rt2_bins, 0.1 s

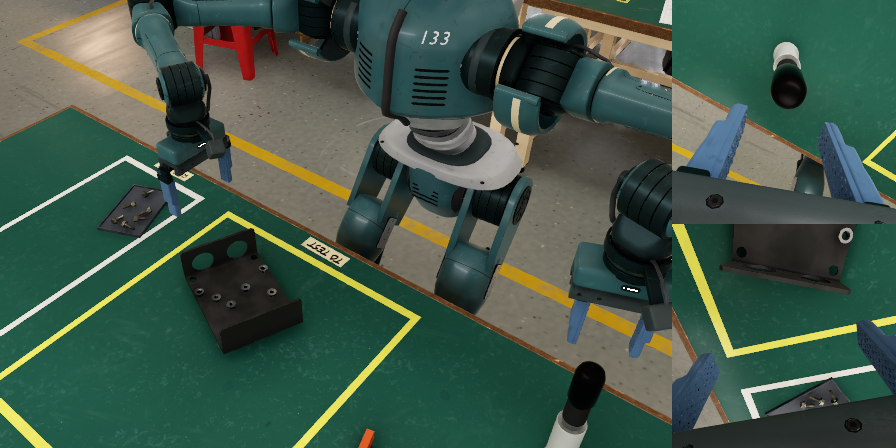R 401 -218 161, 0 0 -100, 100 0 0, 110. L 388 470 260, 0 0 -100, 34 -94 0, 58. Base. Camera 964 535 867, -59 -47 -65, -62 79 -1

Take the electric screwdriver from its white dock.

0 128 128 128 128 128 128 0 130 128 123 128 128 128 121 128 128 128
